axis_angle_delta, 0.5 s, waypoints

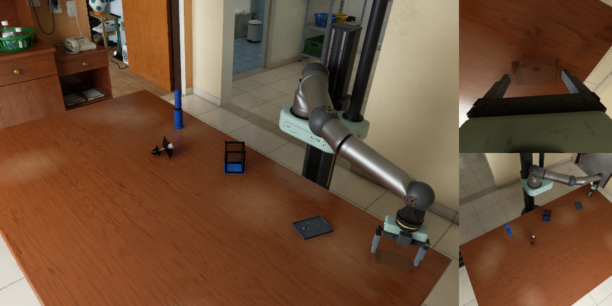R 384 602 27, 1 0 -100, -42 91 -1, 110. Base. Camera 1297 812 848, -59 -61 -53, -73 68 4

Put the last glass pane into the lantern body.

position: 0.0 0.0 -1.7
